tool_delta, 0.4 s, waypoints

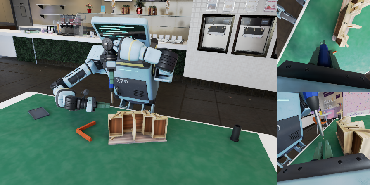R -169 491 981, 96 17 22, 22 1 -98, 9. L -142 335 985, 0 100 0, 12 0 -99, 28. Base. Camera 1386, 1 38 93, 100 -3 0

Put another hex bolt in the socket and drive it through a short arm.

R476463421498477511499 L524534471500500500472 B500500500
